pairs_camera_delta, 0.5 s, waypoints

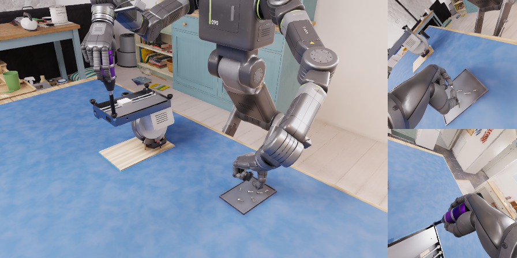R -238 -152 877, 1 88 47, -8 47 -88, 28, tips 17 27 125, 24 70 125, 6 70 125, -10 43 56, -22 42 51. L 164 161 916, -2 86 51, 50 45 -74, 4, tips 18 -33 106, 18 -60 108, 7 -44 74, -10 -40 66, -22 -39 59. Base. Camera 621, 0 -87 -49

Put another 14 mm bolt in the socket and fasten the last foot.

R: position x=+2 y=+1 z=-2 rotation rx=+0.2 ry=+0.6 rz=-0.4 grip=-15 thumb thumb_x=+2 thumb_y=+32 thumb_z=-12 index index_x=-3 index_y=-16 index_z=-5 middle middle_x=+0 middle_y=-17 middle_z=-7 ring ring_x=+0 ring_y=+0 ring_z=+1 little little_x=+0 little_y=+0 little_z=+0 | L: position x=+0 y=-1 z=+0 rotation rx=-0.4 ry=-0.3 rz=-0.3 grip=-1 thumb thumb_x=+0 thumb_y=+0 thumb_z=+0 index index_x=+0 index_y=+0 index_z=+0 middle middle_x=+0 middle_y=+0 middle_z=+0 ring ring_x=+0 ring_y=+0 ring_z=+0 little little_x=+0 little_y=-1 little_z=-1 | base forward=+0 left=+0 turn_left=+0.0
